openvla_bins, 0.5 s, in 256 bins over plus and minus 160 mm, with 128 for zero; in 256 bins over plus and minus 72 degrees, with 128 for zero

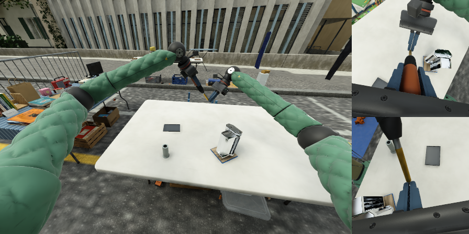R 233 -116 797, -59 75 30, -29 -54 79, 2. L 126 -203 697, 58 55 60, 30 54 -79, 29. Base. Camera 671, 0 -83 -56

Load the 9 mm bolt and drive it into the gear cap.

134 122 126 128 128 128 23 128 128 128 128 128 128 0 128 128 128
